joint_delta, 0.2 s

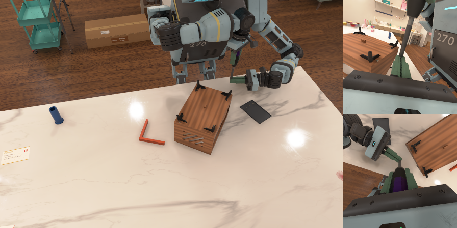R joints 139 5 -83 101 -67 94 64, 361 55 325, 1 1 -100, 56 -83 0, 29. L joints 59 48 -47 116 134 -56 104, 364 63 197, -27 -96 -7, -96 27 0, 2. Torso joints 401. Base. Camera 1256 -431 1082, -63 13 -76, 20 98 -1

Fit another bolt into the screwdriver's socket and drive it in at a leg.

R498501501499502499499471 L498502501503499505501507 B500500500
